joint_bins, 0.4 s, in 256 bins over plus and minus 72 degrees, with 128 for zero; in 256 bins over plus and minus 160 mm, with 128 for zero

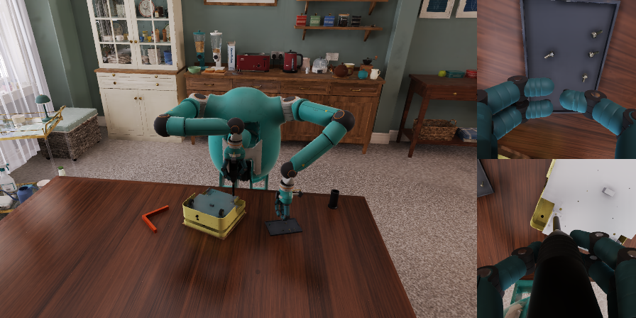R joints 94 38 -69 111 -87 94 -2, 359 -17 223, -1 -3 -100, 9 -100 3, 22, tips 0 -19 146, 12 21 146, -12 18 147. L joints 96 62 -114 114 79 -46 -88, 404 202 47, 7 -7 -99, 96 29 5, 5, tips 0 12 130, 12 -10 131, -12 -10 130. Torso joints 480. Base. Camera 1551 108 922, -89 -8 -46, -9 100 1

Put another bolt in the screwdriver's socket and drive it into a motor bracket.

128 128 128 128 128 128 128 14 128 128 128 128 128 128 128 128 128 129 127 127 127 134 122 128 10 128 128 128 128 128 128 128 128 128 128 128 128 128
